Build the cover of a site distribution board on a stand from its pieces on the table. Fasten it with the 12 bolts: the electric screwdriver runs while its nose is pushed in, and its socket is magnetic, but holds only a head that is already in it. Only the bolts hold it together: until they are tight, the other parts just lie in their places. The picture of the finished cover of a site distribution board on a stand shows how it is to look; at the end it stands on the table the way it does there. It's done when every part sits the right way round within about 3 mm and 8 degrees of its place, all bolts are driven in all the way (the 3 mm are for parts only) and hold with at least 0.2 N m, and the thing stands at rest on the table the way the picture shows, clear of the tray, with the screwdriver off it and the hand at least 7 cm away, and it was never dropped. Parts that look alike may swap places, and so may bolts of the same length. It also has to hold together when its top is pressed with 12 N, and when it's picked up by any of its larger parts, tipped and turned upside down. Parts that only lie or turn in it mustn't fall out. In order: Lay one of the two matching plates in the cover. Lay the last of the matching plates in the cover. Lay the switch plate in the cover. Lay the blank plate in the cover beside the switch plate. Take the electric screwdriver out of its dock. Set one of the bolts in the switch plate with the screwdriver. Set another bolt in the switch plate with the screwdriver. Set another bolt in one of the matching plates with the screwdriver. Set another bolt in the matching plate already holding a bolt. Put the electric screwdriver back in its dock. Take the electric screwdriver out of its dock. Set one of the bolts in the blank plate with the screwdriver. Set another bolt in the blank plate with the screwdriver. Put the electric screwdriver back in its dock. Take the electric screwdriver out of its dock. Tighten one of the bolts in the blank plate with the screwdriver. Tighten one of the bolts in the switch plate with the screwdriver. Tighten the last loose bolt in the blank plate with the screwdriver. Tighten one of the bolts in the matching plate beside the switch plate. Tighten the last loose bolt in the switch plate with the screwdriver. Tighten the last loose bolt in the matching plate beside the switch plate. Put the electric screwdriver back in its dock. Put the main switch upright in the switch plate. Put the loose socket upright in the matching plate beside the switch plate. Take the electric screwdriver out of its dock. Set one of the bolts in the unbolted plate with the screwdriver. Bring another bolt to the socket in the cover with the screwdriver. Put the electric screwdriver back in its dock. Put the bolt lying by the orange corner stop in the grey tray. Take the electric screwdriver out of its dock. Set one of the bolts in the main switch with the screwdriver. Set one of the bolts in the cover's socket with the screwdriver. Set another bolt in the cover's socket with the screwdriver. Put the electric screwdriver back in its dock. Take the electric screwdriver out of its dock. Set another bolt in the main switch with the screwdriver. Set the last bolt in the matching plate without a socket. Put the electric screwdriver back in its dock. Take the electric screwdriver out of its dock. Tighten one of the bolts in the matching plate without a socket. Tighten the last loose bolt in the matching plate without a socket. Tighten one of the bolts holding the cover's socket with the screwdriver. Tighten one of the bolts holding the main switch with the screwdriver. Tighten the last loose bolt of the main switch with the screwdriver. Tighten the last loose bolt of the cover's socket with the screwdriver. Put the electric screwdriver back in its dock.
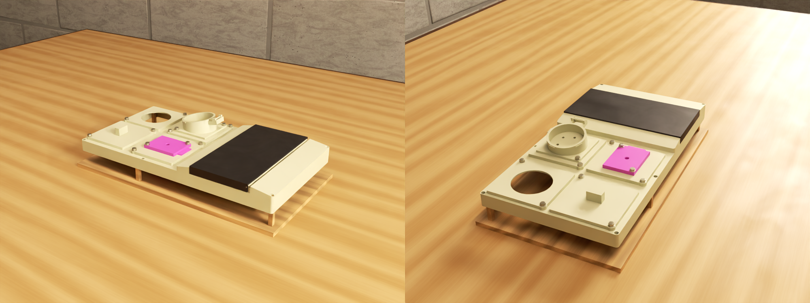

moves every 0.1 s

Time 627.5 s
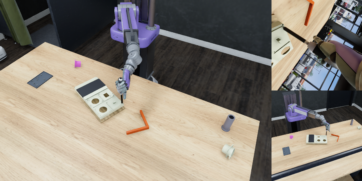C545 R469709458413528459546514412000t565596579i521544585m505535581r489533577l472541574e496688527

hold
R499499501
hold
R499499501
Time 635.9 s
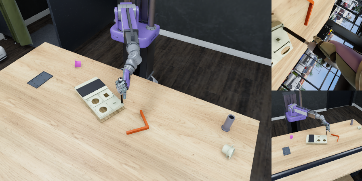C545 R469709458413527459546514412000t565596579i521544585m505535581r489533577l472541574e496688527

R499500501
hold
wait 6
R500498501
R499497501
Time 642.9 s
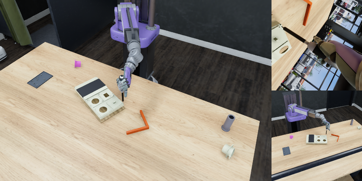C545 R470706459413527459546514412000t565596579i521544585m505535581r489533577l472541574e497685529

hold
R499499501
R496499501
R494499502
R494499502
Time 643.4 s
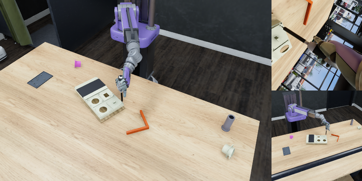C545 R469706459413527459546514412000t565596579i521544585m505535581r489533577l472541574e496685529

R496500501
R498501501
R499501501
R500500501
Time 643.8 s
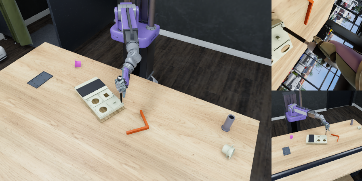C545 R468707459413527459546514412000t565596579i521544585m505535581r489533577l472541574e495686529

R500500500
hold
R500499501
R500499502
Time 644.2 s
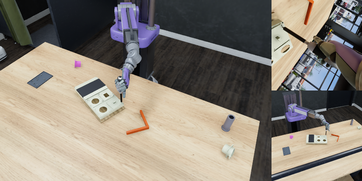C545 R468708459413527459546514412000t565596579i521544585m505535581r489533577l472541574e496687528

R500500502
hold
hold
hold
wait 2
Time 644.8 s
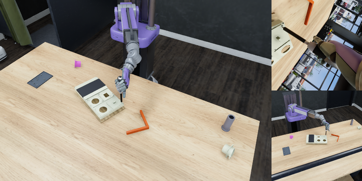C545 R468708459413527459546514412000t565596579i521544585m505535581r489533577l472541574e496687528

R499498501
R499497501
R500496501
R502497501
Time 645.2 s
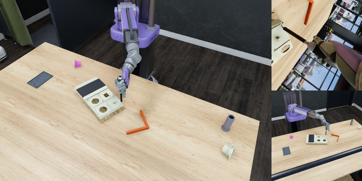C545 R468707459413527459546514412000t565596579i521544585m505535581r489533577l472541574e496686528

R503498501
R502499502
R500500502
R499500501
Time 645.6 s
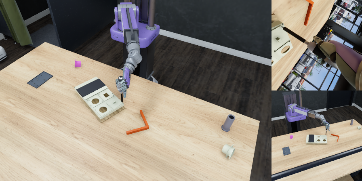C545 R469708459413527459546514412000t565596579i521544585m505535581r489533577l472541574e496687529

hold
R500499501
R500499501
hold
hold
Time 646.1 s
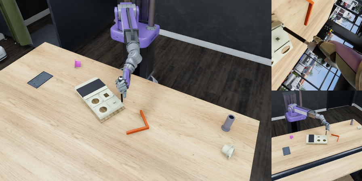C545 R469708459413527459546514412000t565596579i521544585m505535581r489533577l472541574e496687528

hold
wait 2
R499499500
R498500498
R498500497
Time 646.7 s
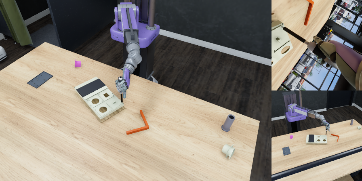C545 R469708458413527459546514412000t565596579i521544585m505535581r489533577l472541574e496687528

R499500499
R500500501
hold
R500499502
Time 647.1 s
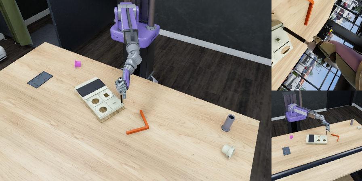C545 R469709458413527459546514412000t565596579i521544585m505535581r489533577l472541574e496688527

hold
R500500501
hold
hold
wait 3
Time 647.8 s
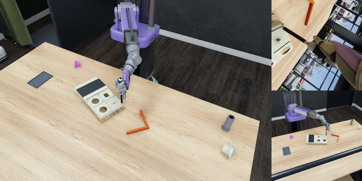C545 R469709458413527459546514412000t565596579i521544585m505535581r489533577l472541574e496688527

R500499501
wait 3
R499498501
R499497502
R500497502
hold
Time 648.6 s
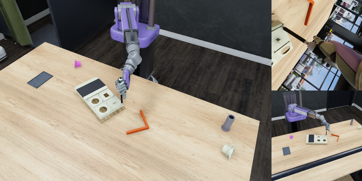C545 R469709458413527459546514412000t565596579i521544585m505535581r489533577l472541574e496688528

hold
R500499501
hold
R500499501
hold
R499499501
hold
R500499501
R500499501
hold
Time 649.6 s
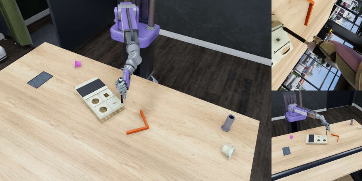C545 R469709458413527459546514412000t565596579i521544585m505535581r489533577l472541574e496688527

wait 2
R500498501
R500497501
R499497502
hold
R499499501
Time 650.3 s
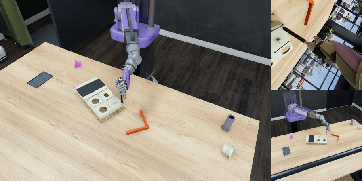C545 R469709458413527459546514412000t565596579i521544585m505535581r489533577l472541574e496688528

hold
R500499501
R500499502
hold
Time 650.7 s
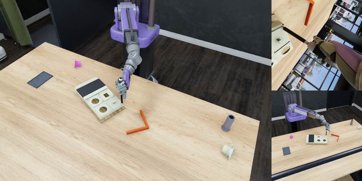C545 R469709458413527459546514412000t565596579i521544585m505535581r489533577l472541574e496688528

hold
R500500501
hold
hold
R499499501
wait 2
R499498501
R499497501
R500497501
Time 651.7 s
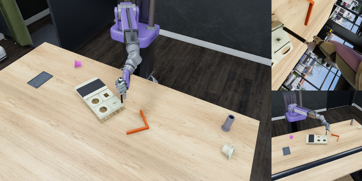C545 R469709458413528459546514412000t565596579i521544585m505535581r489533577l472541574e496688528

R500498500
hold
hold
hold
R500499501
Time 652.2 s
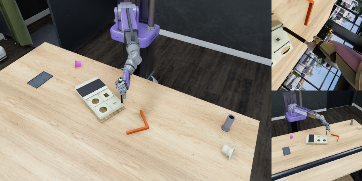C545 R469709458413527459546514412000t565596579i521544585m505535581r489533577l472541574e496688527

R500500501
hold
hold
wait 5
R499497501
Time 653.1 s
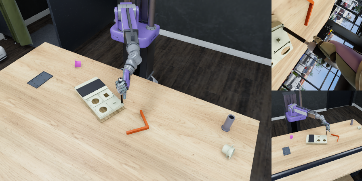C545 R469709458413528459546514412000t565596579i521544585m505535581r489533577l472541574e496688527

hold
R499497502
hold
R499498502
hold
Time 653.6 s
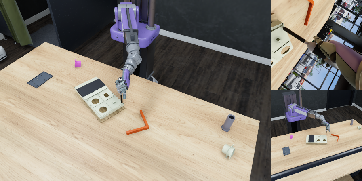C545 R469709458413527459546514412000t565596579i521544585m505535581r489533577l472541574e496688527

R499499501
R500500501
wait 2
R499499501
hold
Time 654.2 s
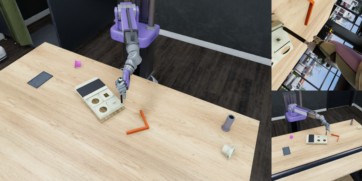C545 R468709458413527459546514412000t565596579i521544585m505535581r489533577l472541574e496688527

hold
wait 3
R500497501
hold
R501497501
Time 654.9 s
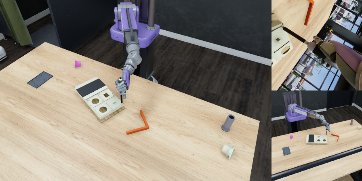C545 R469709458413527459546514412000t565596579i521544585m505535581r489533577l472541574e496688527

R501498502
R500499502
R500500501
hold
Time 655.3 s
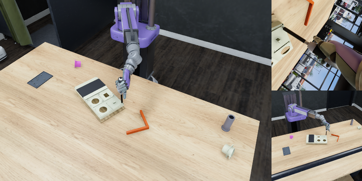C545 R469709458413527459546514412000t565596579i521544585m505535581r489533577l472541574e496688527

hold
hold
R499501501
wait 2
R500500501
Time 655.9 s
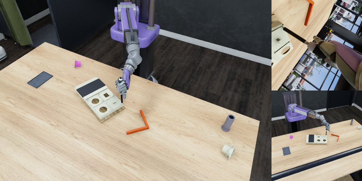C545 R469709458413528459546514412000t565596579i521544585m505535581r489533577l472541574e496688527

hold
hold
R500499501
R500498501
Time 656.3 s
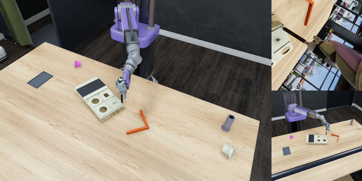C545 R469709458413528459546514412000t565596579i521544585m505535581r489533577l472541574e496688527

R500498501
hold
hold
hold
R499499501
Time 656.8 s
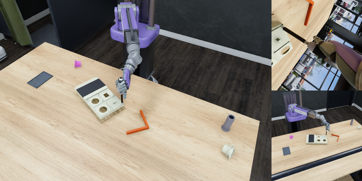C545 R469709458413527459546514412000t565596579i521544585m505535581r489533577l472541574e496688527

hold
R499500501
hold
hold
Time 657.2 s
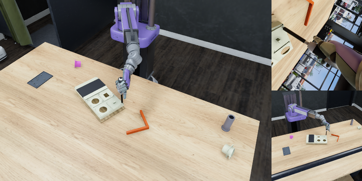C545 R469709458413528459546514412000t565596579i521544585m505535581r489533577l472541574e496688527

hold
hold
hold
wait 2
R500499500
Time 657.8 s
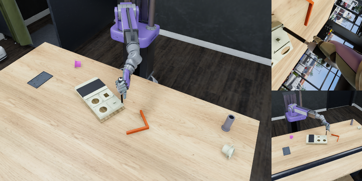C545 R469709458413528459546514412000t565596579i521544585m505535581r489533577l472541574e496687527

R500498501
R500498504
R500497506
hold
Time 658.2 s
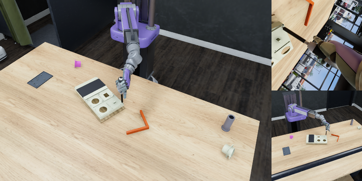C545 R469709459413527459546514412000t565596579i521544585m505535581r489533577l472541574e496687528

R500497502
R499496502
R499496502
hold
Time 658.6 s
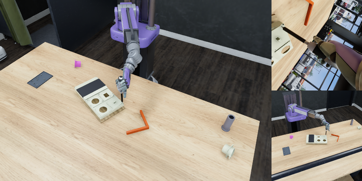C545 R469708459413527459546514412000t565596579i521544585m505535581r489533577l472541574e496687529

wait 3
R500498501
R501496501
R502494501
R503494501
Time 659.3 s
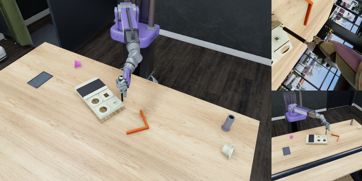C545 R470707459413527459546514412000t565596579i521544585m505535581r489533577l472541574e497686529

R503494501
R502496501
hold
hold
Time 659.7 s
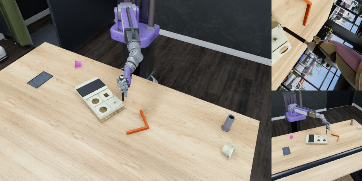C545 R471706459413527459546514412000t565596579i521544585m505535581r489533577l472541574e498685529

hold
hold
hold
hold
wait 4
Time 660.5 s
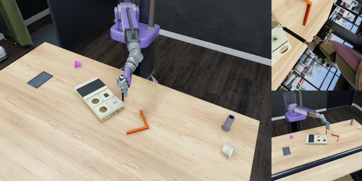C545 R471706459413527459546514412000t565596579i521544585m505535581r489533577l472541574e498685529

hold
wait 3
R499499501
R497499502
R495500502
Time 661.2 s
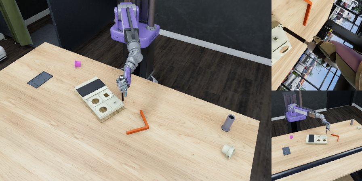C545 R470706459413527459546514412000t565596579i521544585m505535581r489533577l472541574e497685529

R494500502
R495500501
R497500501
R499501501
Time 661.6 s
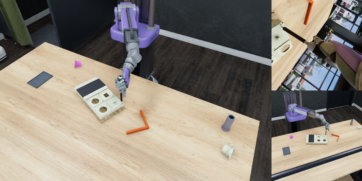C545 R468707459413527459546514412000t565596579i521544585m505535581r489533577l472541574e496686529

R500501502
R500500502
hold
R499500501
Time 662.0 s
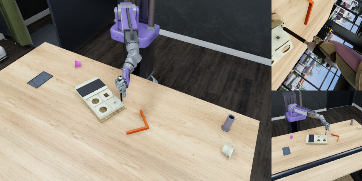C545 R468708460413527459546514412000t565596579i521544585m505535581r489533577l472541574e496687529

hold
hold
R500499501
hold
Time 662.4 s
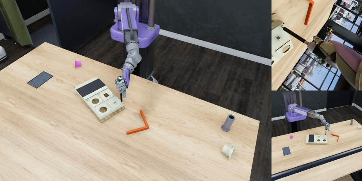C545 R468708460413527459546514412000t565596579i521544585m505535581r489533577l472541574e496687529

hold
hold
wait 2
R500497501
R501497501
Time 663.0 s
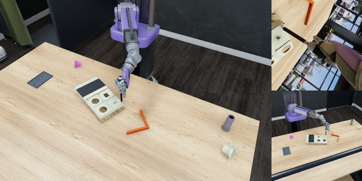C545 R468708460413528459546514412000t565596579i521544585m505535581r489533577l472541574e496687529

R503497501
R503498501
R501499501
hold
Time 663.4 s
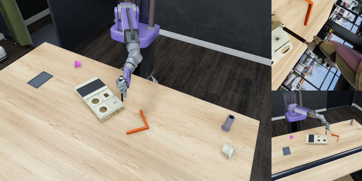C545 R469708459413527459546514412000t565596579i521544585m505535581r489533577l472541574e497687529

R499500502
hold
hold
hold
hold
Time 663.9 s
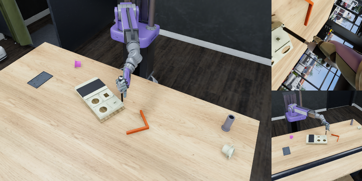C545 R469708460413527459546514412000t565596579i521544585m505535581r489533577l472541574e497687529

hold
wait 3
R500498501
R500497501
R500496500
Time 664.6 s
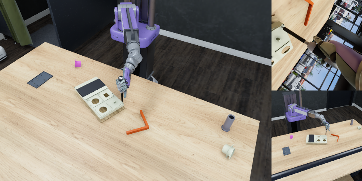C545 R469708460413527459546514412000t565596579i521544585m505535581r489533577l472541574e497687529

hold
hold
R499499501
R499500501
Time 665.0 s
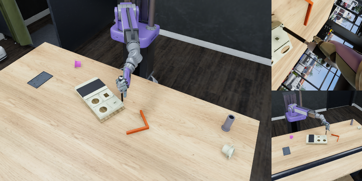C545 R469707459413527459546514412000t565596579i521544585m505535581r489533577l472541574e497686529

hold
R500500501
hold
R499499502
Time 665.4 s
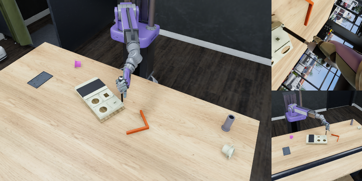C545 R469708459413527459546514412000t565596579i521544585m505535581r489533577l472541574e497687529

R499499502
hold
hold
hold
hold
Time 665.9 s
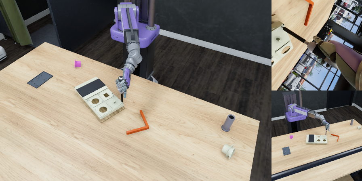C545 R469708459413527459546514412000t565596579i521544585m505535581r489533577l472541574e496687529

R499499498
R498500494
R498500495
R499500498
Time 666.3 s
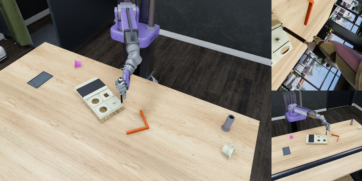C545 R469709457413527459546514412000t565596579i521544585m505535581r489533577l472541574e496687527

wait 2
R500499502
hold
R500499501
R499500501
